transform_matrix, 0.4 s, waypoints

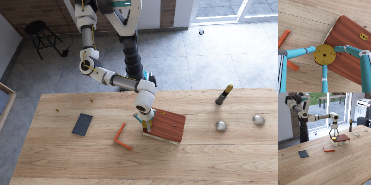R 609 121 858, 0 0 -100, 29 96 0, 57, tips 0 -35 198, 30 18 199, -30 18 199. Base. Camera 937 162 1808, -49 -8 -86, -2 100 -9
matrix: -0.958 0.286 -0.002 0.609 0.286 0.958 -0.002 0.121 0.001 -0.002 -1.000 0.858; gripper: 0.057; thumb: 0.000 -0.035 0.198; index: 0.030 0.018 0.199; middle: -0.030 0.018 0.199
base: 0.000 0.000 0.000

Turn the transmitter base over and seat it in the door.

matrix: -0.958 0.286 -0.001 0.609 0.286 0.958 -0.002 0.119 0.001 -0.002 -1.000 0.848; gripper: 0.043; thumb: 0.000 -0.020 0.195; index: 0.009 0.006 0.193; middle: -0.008 0.005 0.193
